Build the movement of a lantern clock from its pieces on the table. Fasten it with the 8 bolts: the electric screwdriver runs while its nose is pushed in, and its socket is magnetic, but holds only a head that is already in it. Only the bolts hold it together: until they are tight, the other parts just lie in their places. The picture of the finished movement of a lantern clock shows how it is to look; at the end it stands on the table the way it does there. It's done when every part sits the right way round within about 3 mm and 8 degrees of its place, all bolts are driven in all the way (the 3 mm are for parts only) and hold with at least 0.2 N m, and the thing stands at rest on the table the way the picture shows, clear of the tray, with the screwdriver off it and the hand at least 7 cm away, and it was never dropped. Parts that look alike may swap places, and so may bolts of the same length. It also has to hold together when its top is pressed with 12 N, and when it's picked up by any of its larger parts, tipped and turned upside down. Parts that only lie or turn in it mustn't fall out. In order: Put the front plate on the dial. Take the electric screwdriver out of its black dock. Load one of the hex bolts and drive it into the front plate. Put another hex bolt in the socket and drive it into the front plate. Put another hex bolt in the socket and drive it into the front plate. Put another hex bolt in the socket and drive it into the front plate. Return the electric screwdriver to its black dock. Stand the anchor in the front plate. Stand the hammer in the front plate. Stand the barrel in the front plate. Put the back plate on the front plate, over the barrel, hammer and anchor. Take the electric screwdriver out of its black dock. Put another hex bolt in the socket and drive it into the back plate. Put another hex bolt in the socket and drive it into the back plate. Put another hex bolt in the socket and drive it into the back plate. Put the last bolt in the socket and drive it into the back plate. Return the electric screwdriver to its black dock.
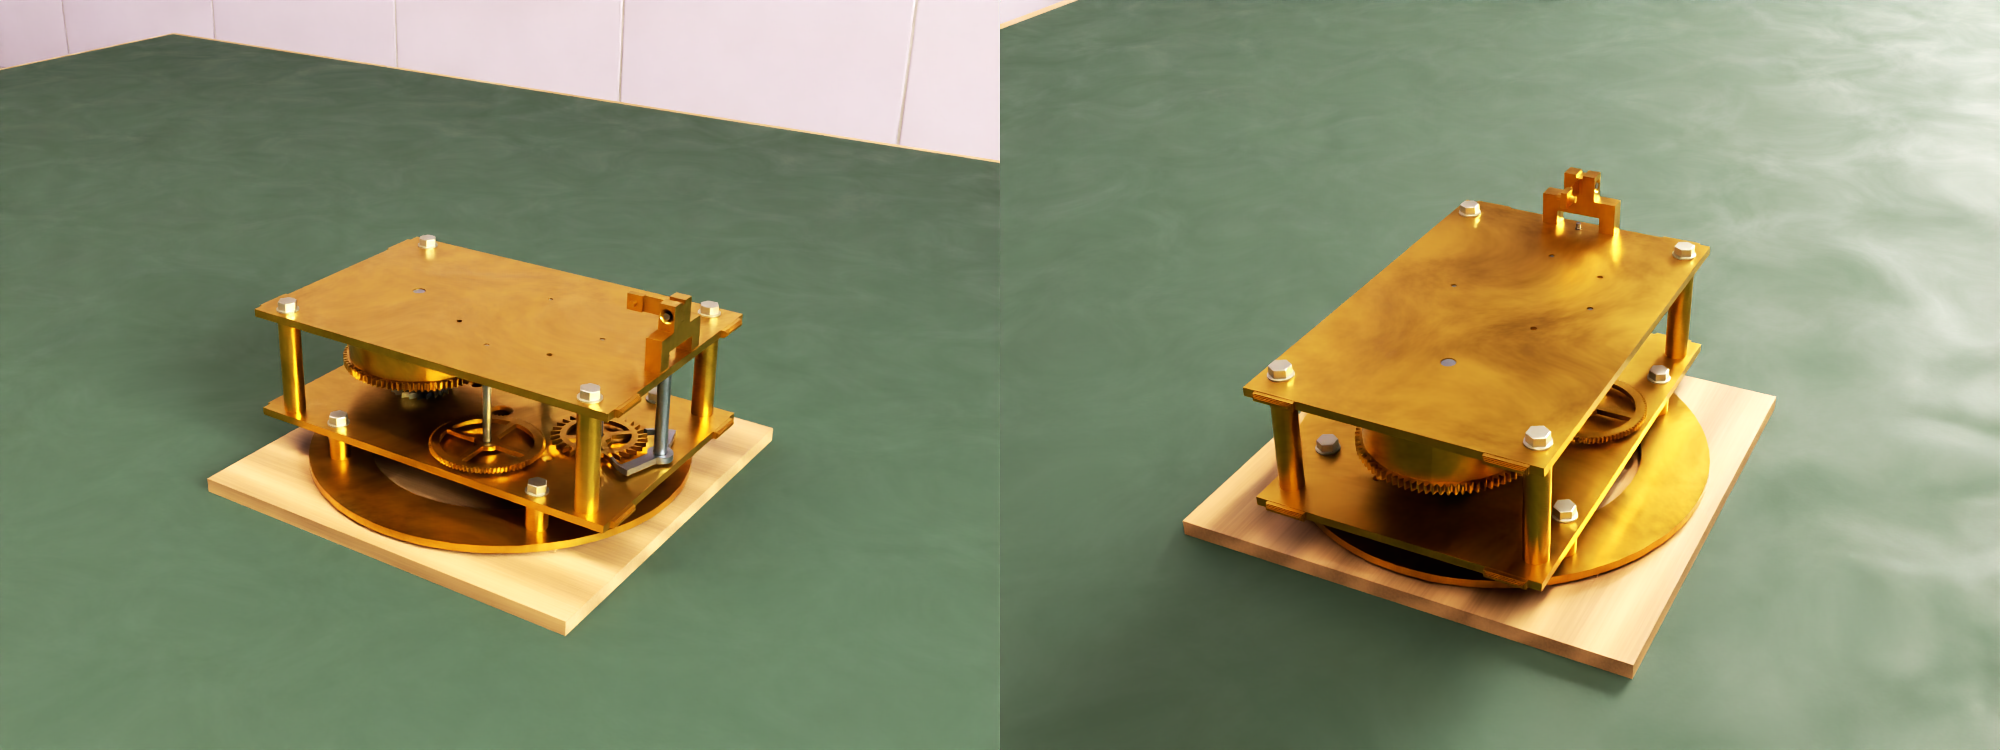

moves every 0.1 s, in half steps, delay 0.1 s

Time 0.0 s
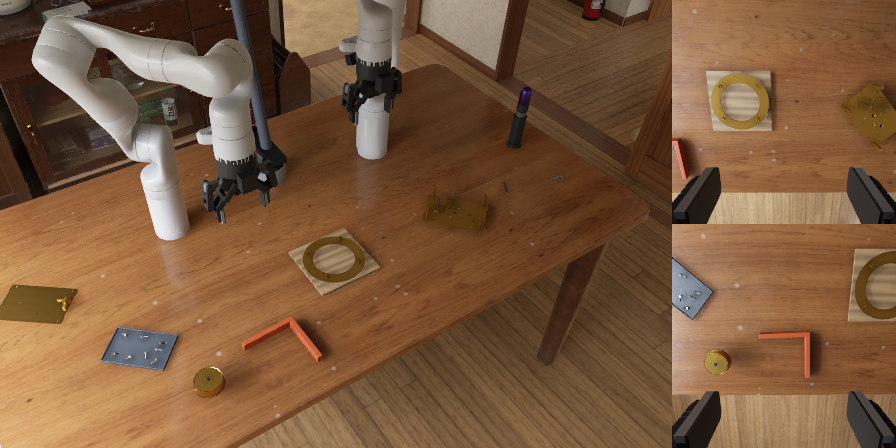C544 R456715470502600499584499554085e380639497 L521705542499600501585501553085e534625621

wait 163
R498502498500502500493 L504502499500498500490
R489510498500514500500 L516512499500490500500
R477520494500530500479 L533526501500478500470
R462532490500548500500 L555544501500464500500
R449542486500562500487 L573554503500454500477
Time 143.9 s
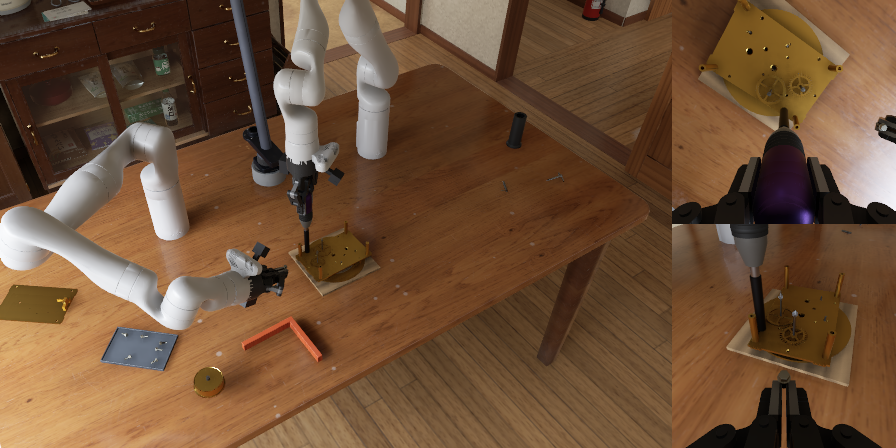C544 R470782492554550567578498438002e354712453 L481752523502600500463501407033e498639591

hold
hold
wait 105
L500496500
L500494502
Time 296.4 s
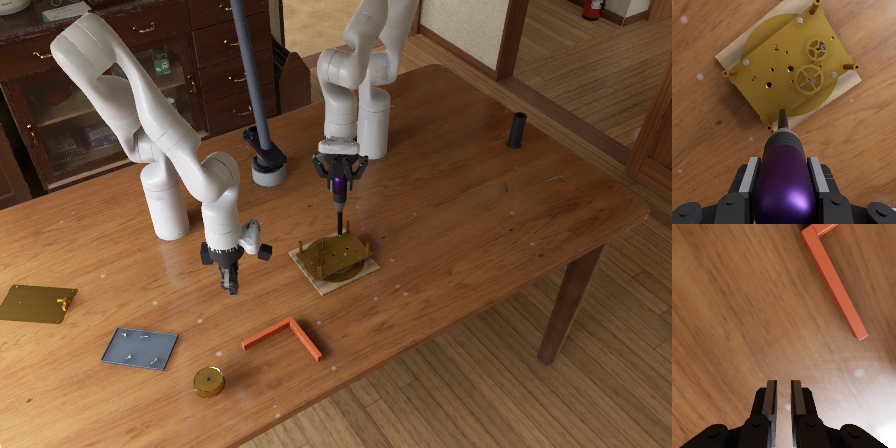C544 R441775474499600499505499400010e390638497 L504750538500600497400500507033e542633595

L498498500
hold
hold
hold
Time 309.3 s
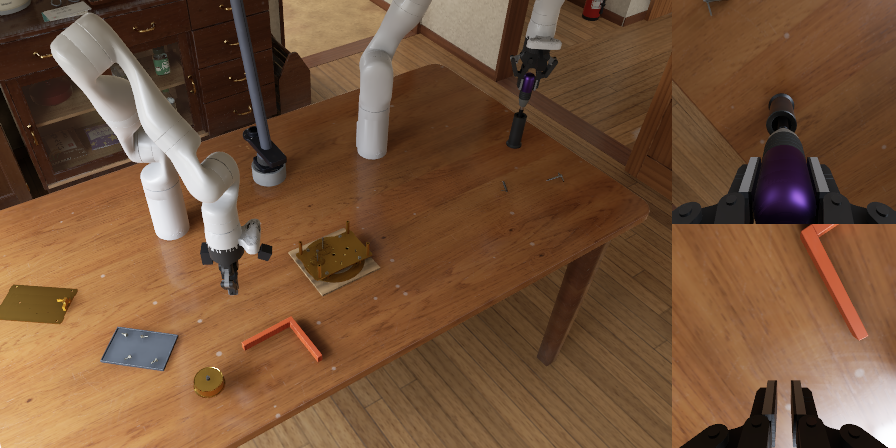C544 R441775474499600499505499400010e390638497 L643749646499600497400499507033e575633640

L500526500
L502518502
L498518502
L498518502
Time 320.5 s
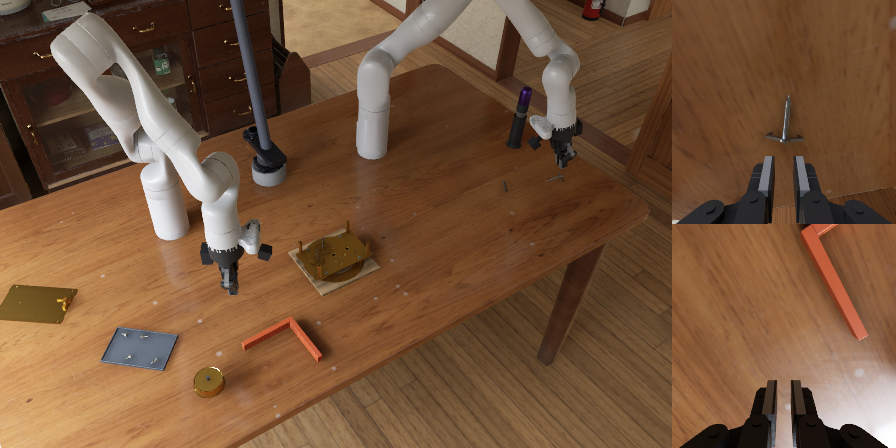C544 R441775474499600499505499400010e390638497 L665782600525597505476501597014e595648619

hold
hold
hold
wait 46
L500510500500504500500
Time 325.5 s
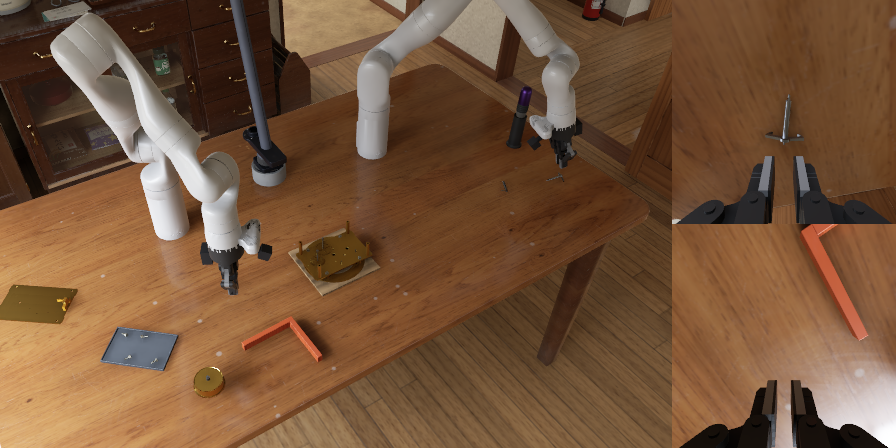C544 R441775474499600499505499400010e390638497 L665782601525597505476501597014e595648619

L498524500500506500500
L496542503500510502500
L496552503500514500500
L499548504500512500500
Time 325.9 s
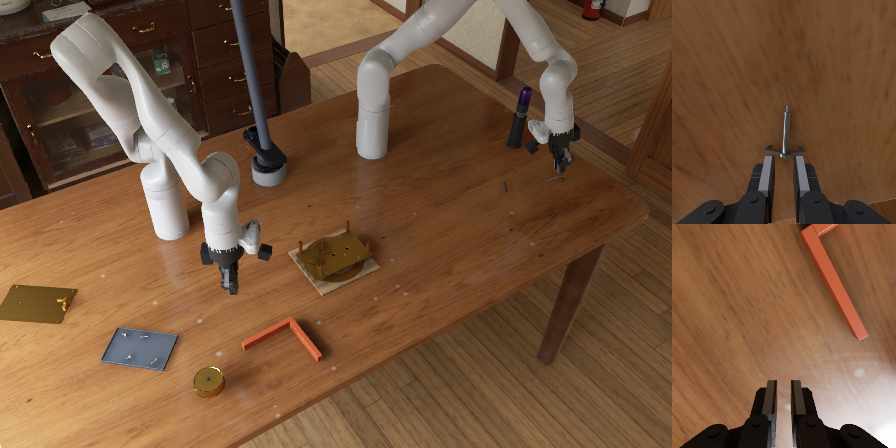C544 R441775474499600499505499400010e390638497 L665789601525597504483501599014e599651619

L496536501
L500518500
L498512498
hold
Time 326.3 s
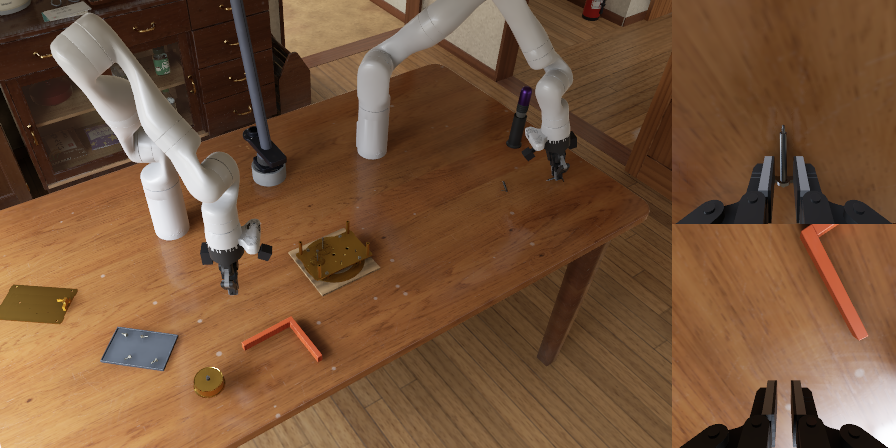C544 R441775474499600499505499400010e390638497 L665794601525597503485501599014e601654618

hold
hold
L498510500500500500493
L498510500500500502493
L498510500500500502493
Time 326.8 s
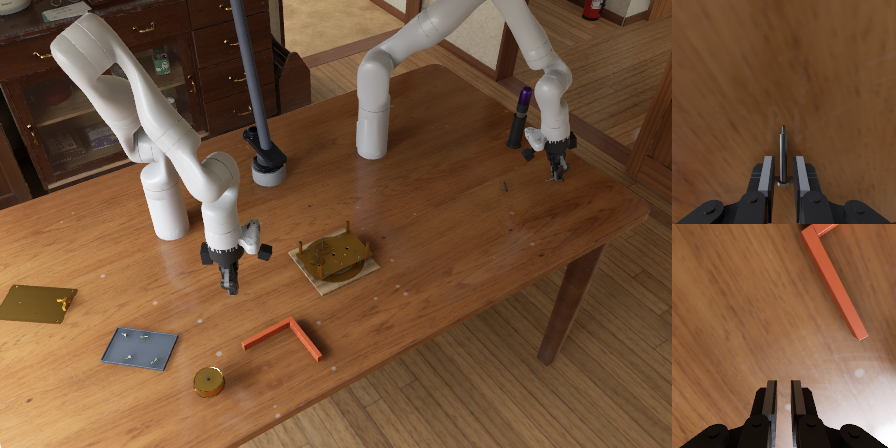C544 R441775474499600499505499400010e390638497 L665794601526597503485501599014e601653618

hold
L496514501500500502495
hold
hold
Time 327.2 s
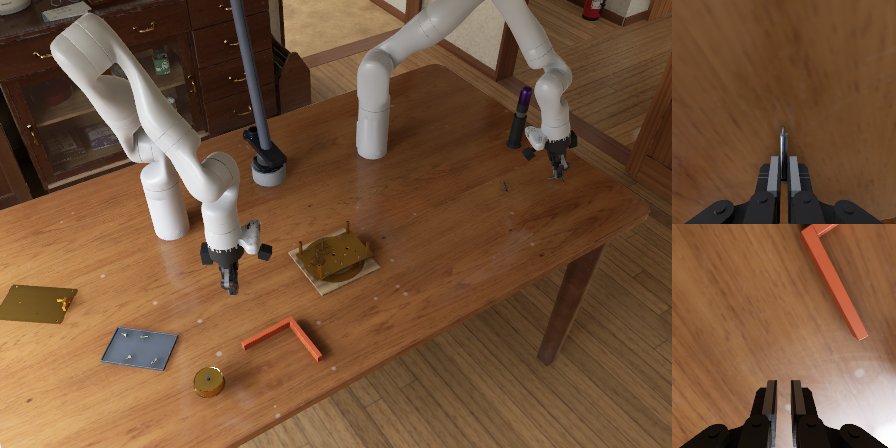C544 R441775474499600499505499400010e390638497 L665793601526596503485501599001e600653618

hold
hold
hold
hold
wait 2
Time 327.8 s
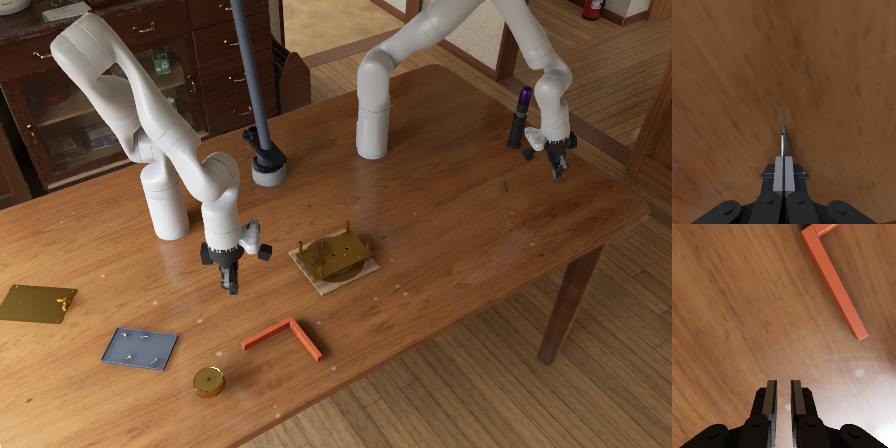C544 R441775474499600499505499400010e390638497 L665793601526596503485501599000e600653618

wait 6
L496506501
L496492501500500502505
L496470501500500502504
L500446500498500500513
L502442498e471470519
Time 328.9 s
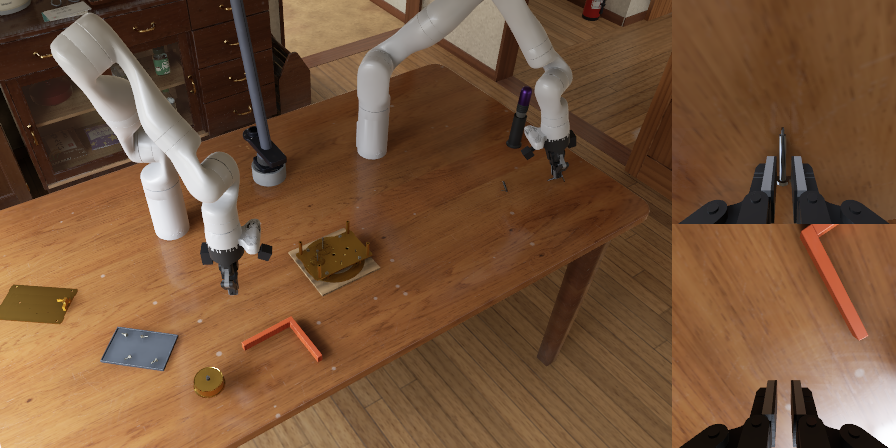C544 R441775474499600499505499400010e390638497 L664789601526597503485501599010e597650621

L498458502500500502500
L500474500
hold
hold
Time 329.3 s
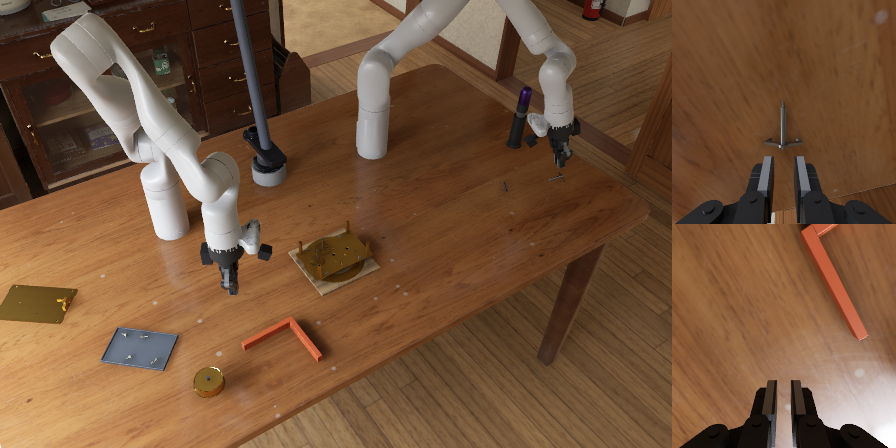C544 R441775474499600499505499400010e390638497 L664781601525597503485501599014e594647622

hold
hold
L500500500
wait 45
L500504500
L500516500
L500534500
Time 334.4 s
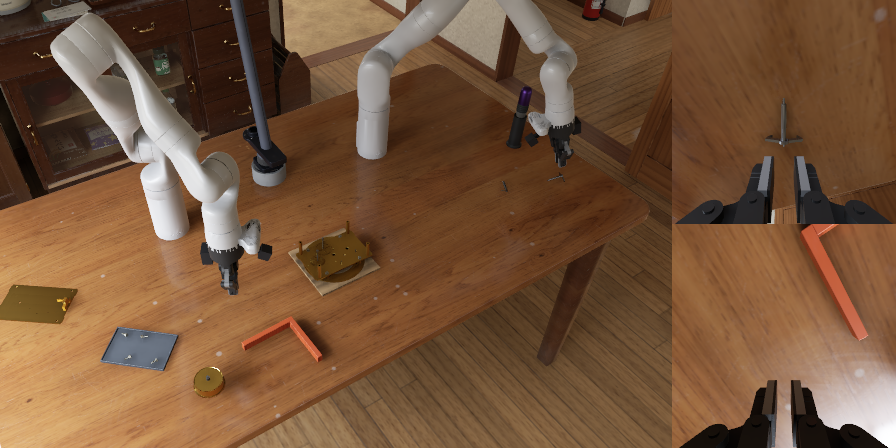C544 R441775474499600499505499400010e390638497 L664782601525597503485501599014e595648622

L502550502
L506556501
L504548501
L502532498
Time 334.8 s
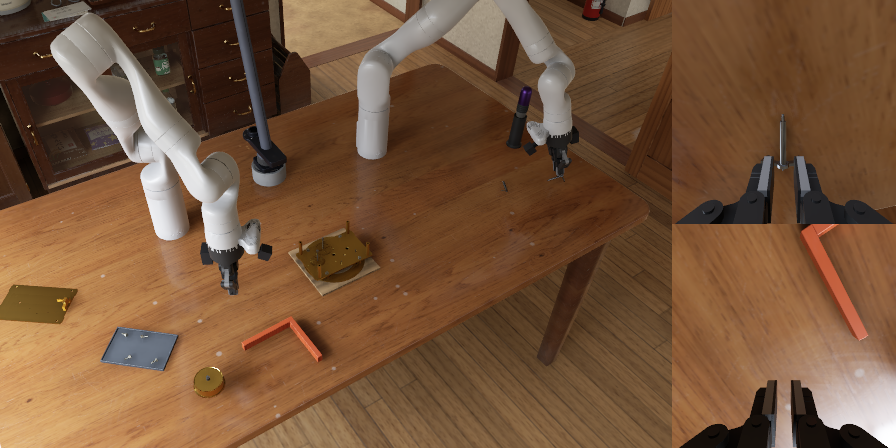C544 R441775474499600499505499400010e390638497 L665792601525597503485501599014e601653619

L500516500
hold
hold
L500500500
